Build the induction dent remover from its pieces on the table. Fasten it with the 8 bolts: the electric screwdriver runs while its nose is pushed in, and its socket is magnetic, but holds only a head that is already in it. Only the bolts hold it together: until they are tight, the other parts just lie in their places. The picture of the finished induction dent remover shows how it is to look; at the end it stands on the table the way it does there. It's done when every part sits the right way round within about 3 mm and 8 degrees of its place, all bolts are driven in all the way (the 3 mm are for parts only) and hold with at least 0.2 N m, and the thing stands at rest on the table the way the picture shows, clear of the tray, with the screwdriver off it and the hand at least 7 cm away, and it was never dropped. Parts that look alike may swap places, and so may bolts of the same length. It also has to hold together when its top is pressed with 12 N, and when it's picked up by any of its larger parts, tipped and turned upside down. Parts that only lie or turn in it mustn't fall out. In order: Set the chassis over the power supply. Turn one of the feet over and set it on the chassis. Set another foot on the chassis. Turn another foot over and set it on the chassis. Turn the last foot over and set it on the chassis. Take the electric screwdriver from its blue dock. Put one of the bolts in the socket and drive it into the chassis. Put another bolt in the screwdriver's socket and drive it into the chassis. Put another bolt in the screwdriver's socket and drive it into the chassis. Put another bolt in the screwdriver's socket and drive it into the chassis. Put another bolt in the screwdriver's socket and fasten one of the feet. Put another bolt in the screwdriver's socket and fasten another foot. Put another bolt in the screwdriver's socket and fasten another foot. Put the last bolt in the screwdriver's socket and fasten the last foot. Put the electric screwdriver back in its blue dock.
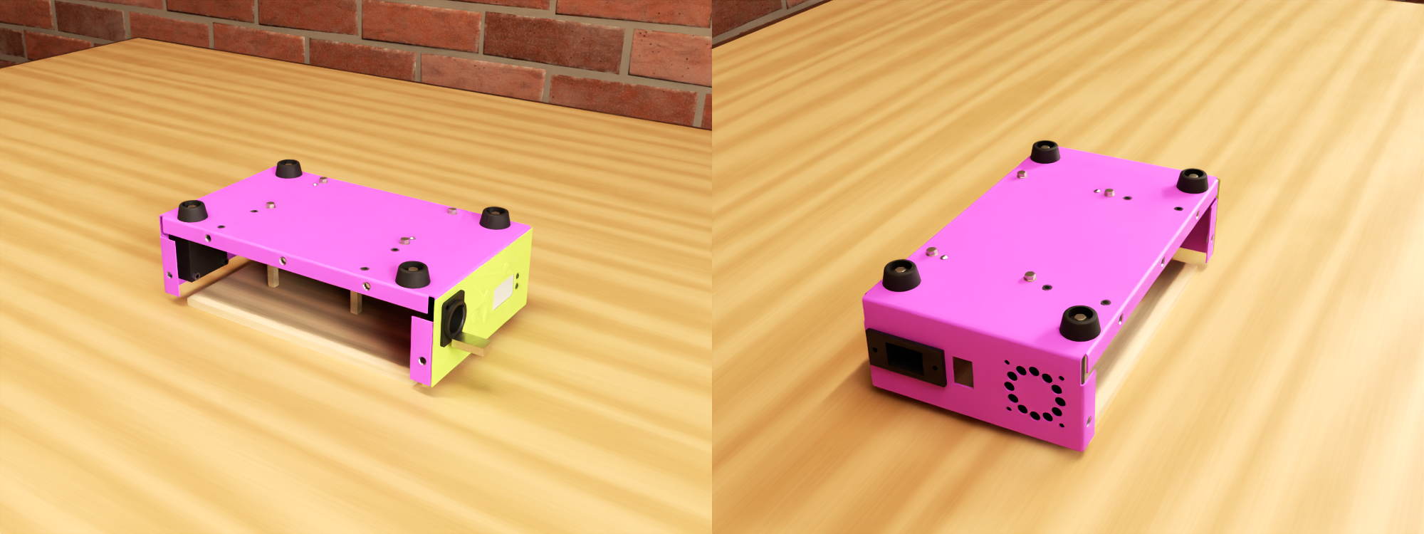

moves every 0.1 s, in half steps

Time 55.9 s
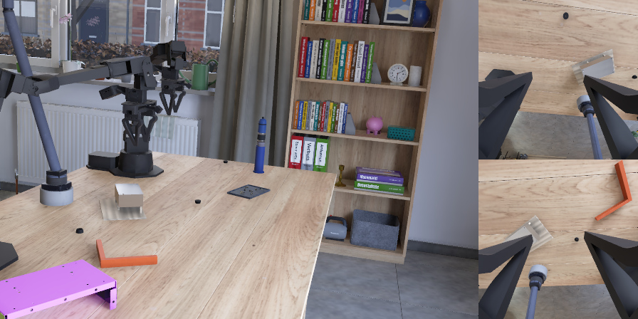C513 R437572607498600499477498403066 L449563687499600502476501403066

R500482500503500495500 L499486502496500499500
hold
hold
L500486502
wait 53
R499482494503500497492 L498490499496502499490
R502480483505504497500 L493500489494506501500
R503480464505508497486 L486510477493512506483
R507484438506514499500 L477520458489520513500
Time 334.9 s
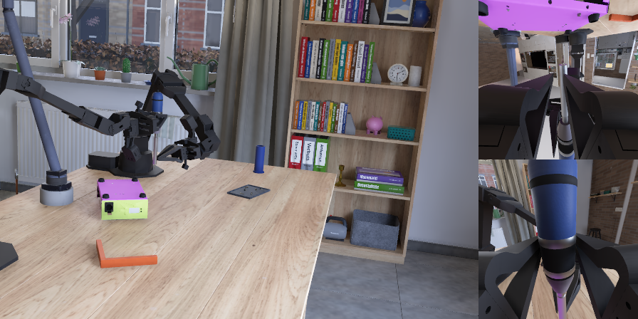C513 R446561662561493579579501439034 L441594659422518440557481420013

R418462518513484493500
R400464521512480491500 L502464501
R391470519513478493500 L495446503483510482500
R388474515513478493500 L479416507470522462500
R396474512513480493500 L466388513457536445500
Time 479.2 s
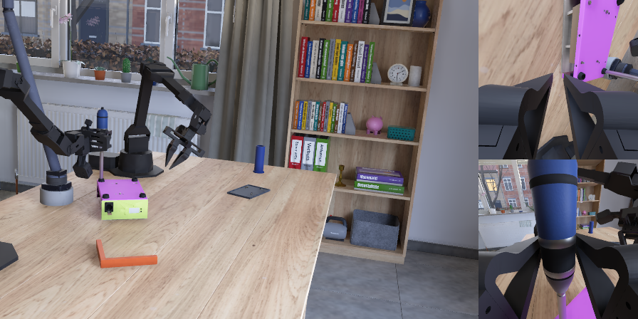C513 R401578673535493593594501465034 L451607676456586473414451484011

R499526504492498502500 L653522528496524458500
L653518534500526457500
L650516541502526458500
L650516547504526460500
R500522500 L647514554505526462500
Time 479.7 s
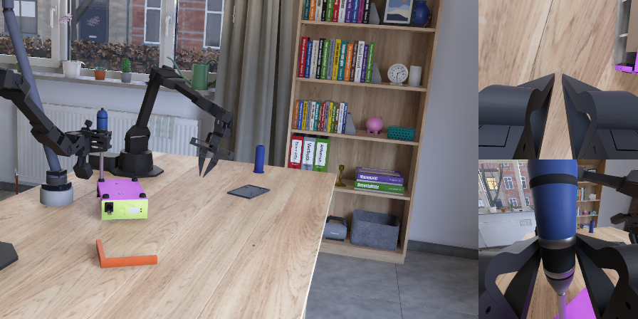C513 R400579673534494594594500466034 L479614684475595481403475501009

L647512560507526463500
L644508565510526465500
L643508569512524466500
L635506571513524468500
L625506570514522472500
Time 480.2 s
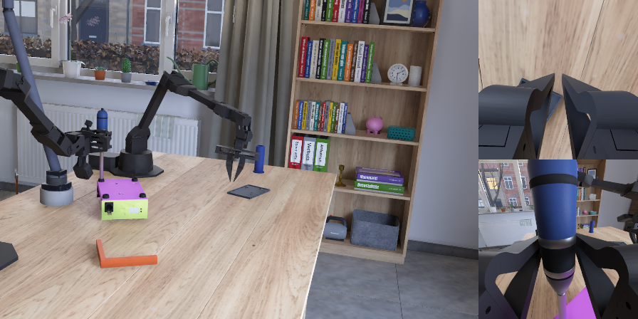C513 R400579673534494594594500466034 L505619697493599492402494519009

L609506564513518476500
L588508554509516479500
R500520500 L566512541506512484500
L541518531504508491500
L524518521502504493500
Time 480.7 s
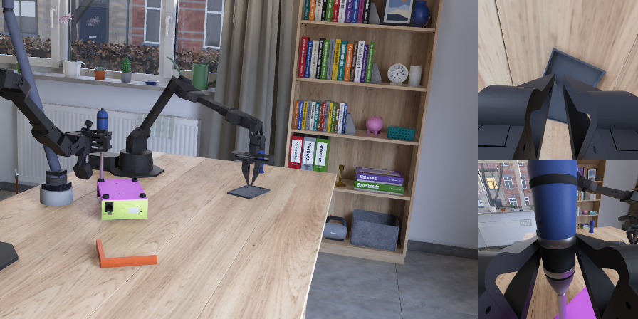C513 R401579673534494594594500466034 L519625709502600501404502529009

L516516513
L508514508
L506510507
L505502505
hold
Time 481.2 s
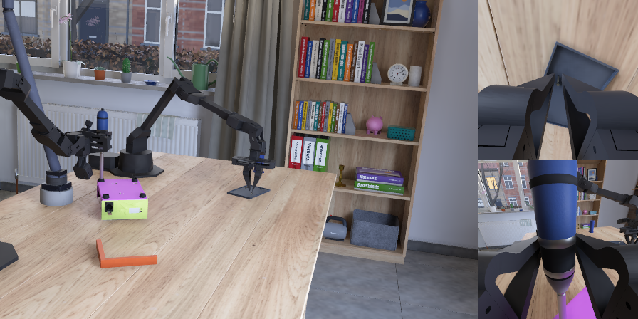C513 R401579673534494594594500466034 L520629710503600501405503530009

hold
hold
hold
hold
hold
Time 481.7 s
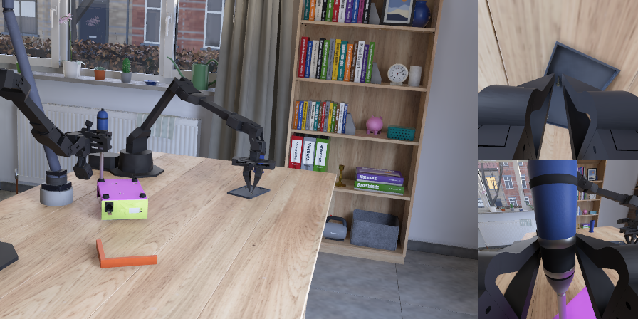C513 R401580673534494594594500466034 L520629710503600501405503530009

hold
hold
hold
hold
hold
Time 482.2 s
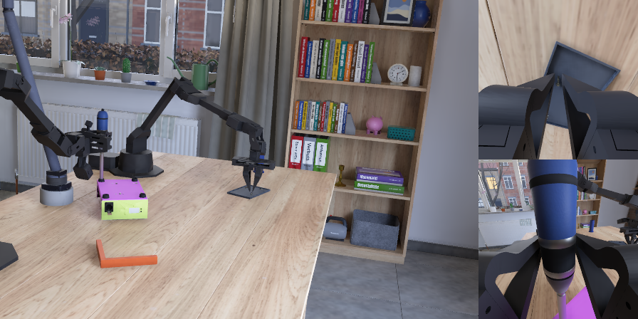C513 R401580673534494594594500466034 L520629710503600501405503530009

hold
hold
hold
hold
hold
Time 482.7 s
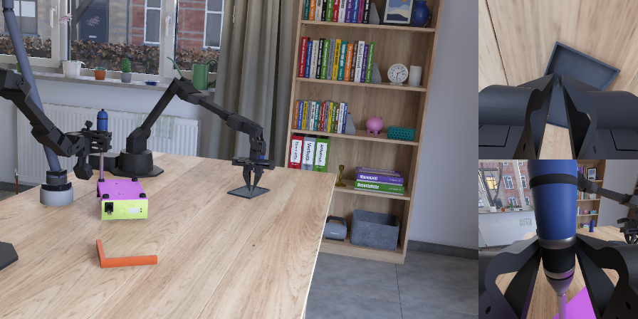C513 R401580673534494594594500466034 L520629710503600501405503530009

hold
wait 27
L507492502
L507496502
L505502505
L504506507
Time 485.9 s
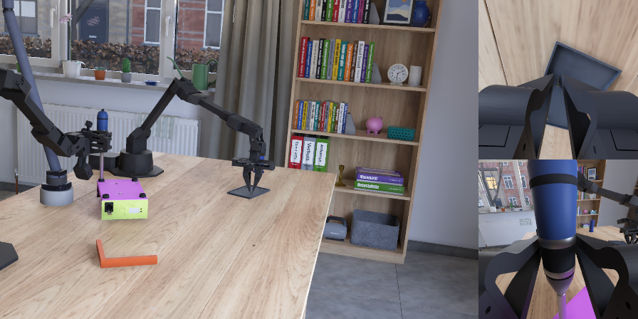C513 R401580673534494594594500466034 L520630710503600501405503530009

L504506507
L506504507
L505500505
L505500505
hold
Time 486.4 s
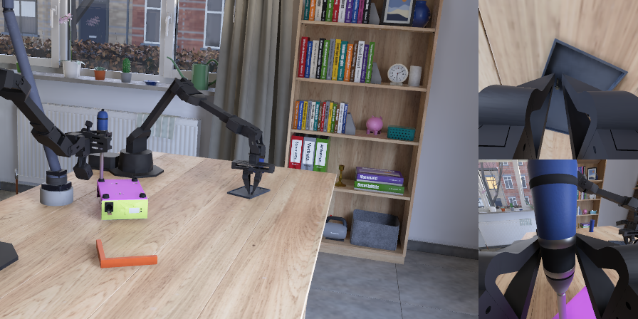C513 R401580673534494594594500466034 L520633711503600501405503530009

hold
hold
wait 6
L507492502500500498491
hold
hold
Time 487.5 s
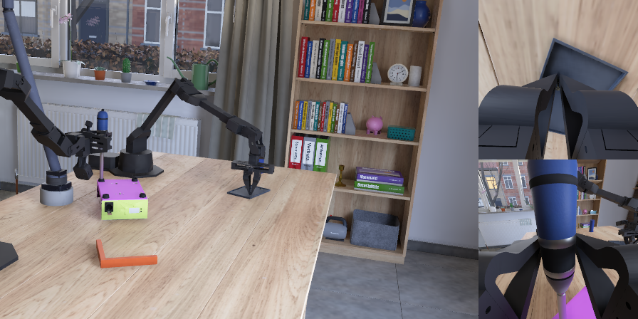C513 R401580673534494594594500466034 L520633711503600501405502530002

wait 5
L510484500
L516464498496500493500
L521444495496500491500
L521430495495500489500
L519422495
L516422496
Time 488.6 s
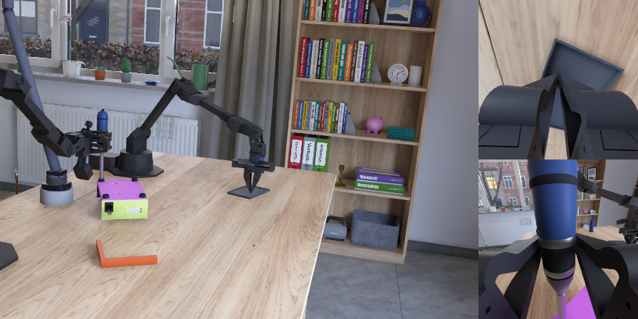C513 R401580673534494594594500466034 L520631711503600502405502530002

L516428496
L516438496
hold
hold
hold
hold
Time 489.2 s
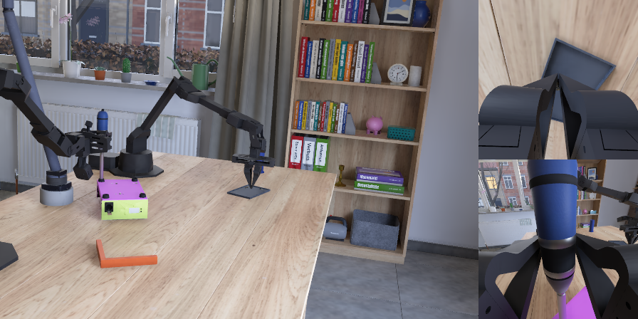C513 R401580673534494594594500466034 L520627711503600502404502530002

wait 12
L508456492494498491500
L496460484493492496500
L481458474490484502500
L463454460486476510500
L443448444483466516500
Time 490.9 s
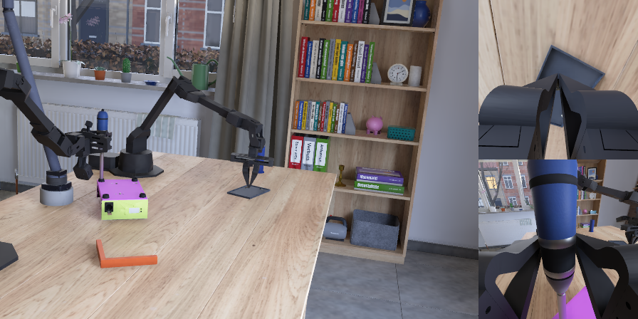C513 R401580673534494594594500466034 L517626708498600499402498520002

L425440430479456524500
L408436420477448531500
L396438415477442539500
L392440414480440544500
L388442415483438548500
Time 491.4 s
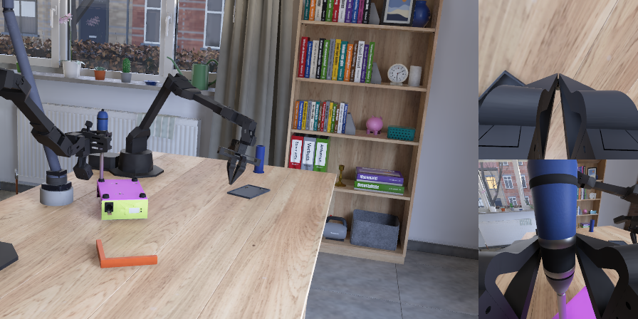C513 R401580673534494594594500466034 L499621694475595483406472482002

L389444418488440550500
L388444421490442552500
L391444426493444553500
L396444429497444554500
L401440432500446558500
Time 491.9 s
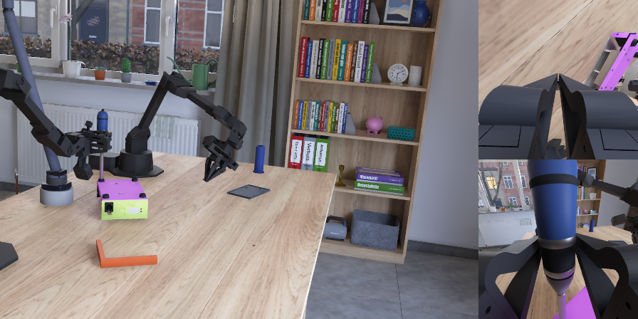C513 R401580673534494594594500466034 L477616680452581466438441448002

L403436433504448559500
L405432435505450561500
L410430436507452562500
L415428439510456564500
L418426444512458565500
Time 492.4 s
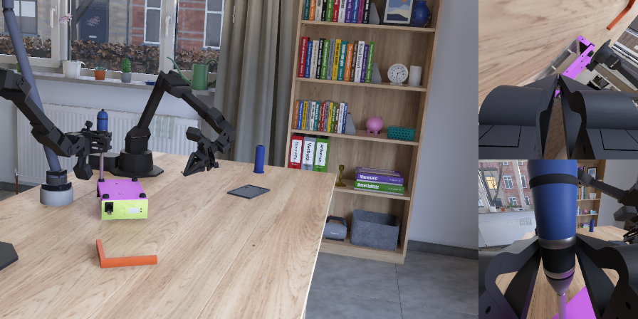C513 R401580673534495594594500466034 L460609668435559452491431428002

L423426449516460566500
L429428454516464566500
L434438459521466567500
L441452461524468570500
L446466464526470570500
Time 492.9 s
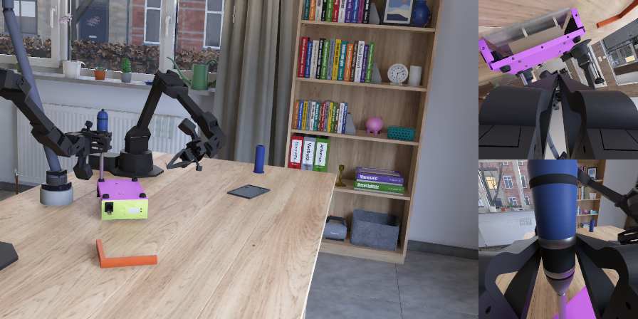C513 R401580673534495594594500466034 L448602660426534442540453421002

L451474467528474569500
L458484471527478566500
L465488476524482556500
L475490482519486545500
L482490486513490534500
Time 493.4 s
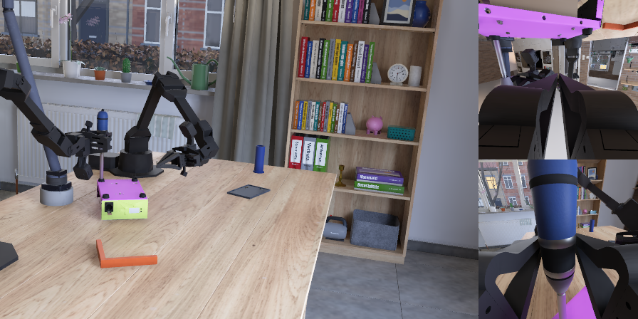C513 R401580673534495594594500466034 L441601656425516436563489423002

L487492491508494523500
hold
hold
hold
hold
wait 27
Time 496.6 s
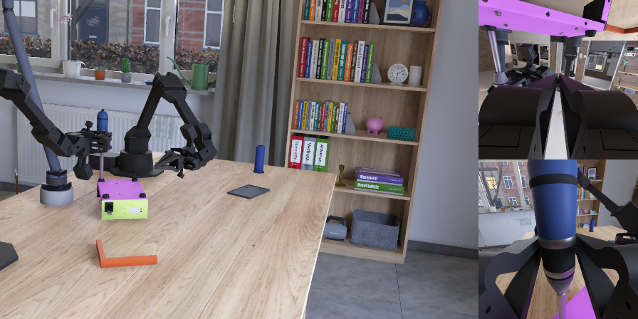C513 R401580673534495594594500466034 L440601655425513435565495424002

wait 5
R502506500499502502500 L498484499
R504498499500502502500 L500482498496500499500
R506488499502502500500 L501480496
R504478499506500499500 L503478495495500497500
R504468499508500498500
R504458501509500496500
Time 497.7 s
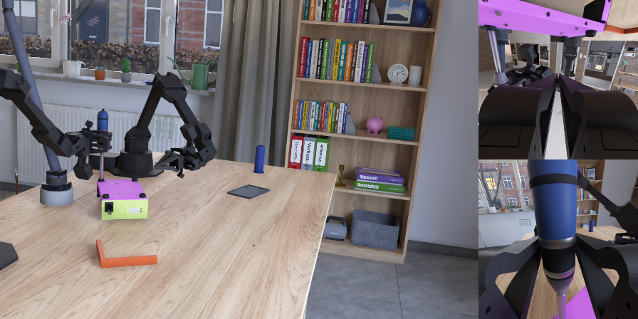C513 R401580673535494594594501465034 L440601655425513435565496424002

R500448502511500495500
R499438502511500493500
R497426505
R498412507
R499394504
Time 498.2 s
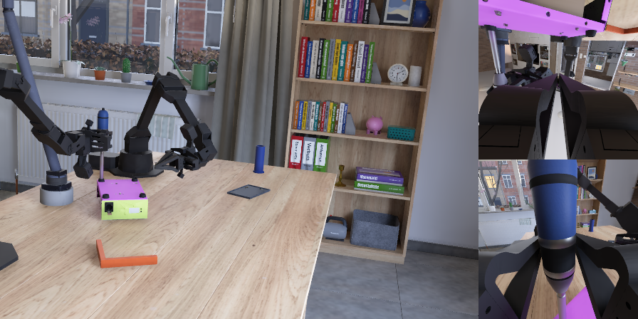C513 R401579674535496594594500465034 L440601655425513435565496424002

R498374500
R505350497521500493500
R512330491525502492500
R523348484521504493500
R532360480517508496500
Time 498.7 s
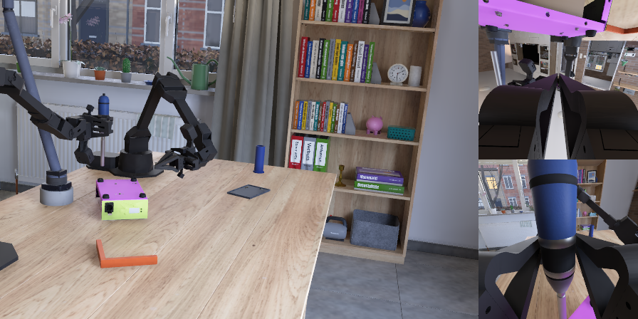C513 R402567674535494594594500465034 L440601655425513435565496424002

R545362474517510496500
R557362471517514496500
R577380470515518494500
R596400472511522495500
R614418468511524493500
